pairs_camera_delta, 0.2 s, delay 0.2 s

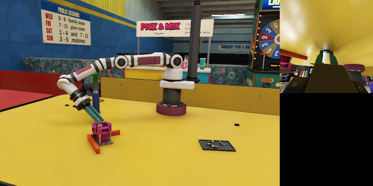R -189 129 978, 68 74 1, 19 -19 96, 21. Camera 340, 2 -98 -20

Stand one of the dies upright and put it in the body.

position x=-5 y=-25 z=+0 rotation rx=-0.7 ry=-6.6 rz=+4.6 grip=-5
